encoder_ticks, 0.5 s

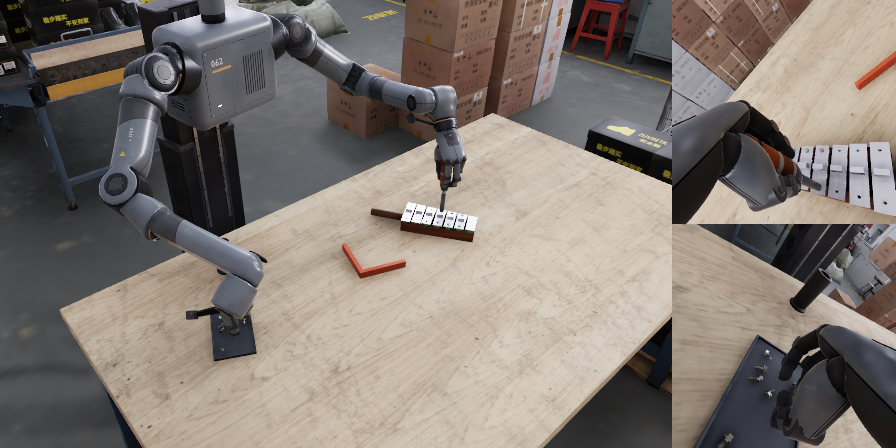R joints 27 49 -32 73 88 -103 -125, 454 -357 21, -3 1 -100, -76 65 3, 3, tips 17 33 107, 25 60 109, 6 44 75, -13 40 67. L joints 12 49 -11 104 57 -67 -9, 578 322 151, -3 1 -100, -87 50 3, 20, tips 17 -27 123, 25 -62 124, 6 -66 124, -14 -43 56. Torso joints 702. Base. Camera 1246 -891 991, -53 60 -59, 75 66 -1
2350,2601,1682,2875,3044,876,628,3,17,33,107,25,60,109,6,44,75,-13,40,67,2186,2603,1923,3226,2701,1289,1945,20,17,-27,123,25,-62,124,6,-66,124,-14,-43,56,702,0,0,2048

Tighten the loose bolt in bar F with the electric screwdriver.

2352,2599,1681,2872,3043,875,628,3,17,33,107,25,60,108,6,44,75,-13,40,67,2300,2594,1899,3081,2794,1204,1914,5,18,-58,111,25,-49,120,5,-49,117,-13,-42,56,702,0,0,2048
